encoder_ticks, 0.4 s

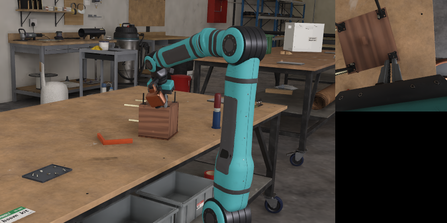R joints 26 -7 113 -22 62 -118, 531 -317 166, 6 -40 -91, -99 -17 1, 6. Base. Camera -501 1337 555, 51 -83 -21, -85 -53 3
2349,1966,3331,1798,2758,707,6,0,0,2048

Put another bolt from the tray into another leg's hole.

2351,1966,3332,1804,2758,701,20,0,0,2048
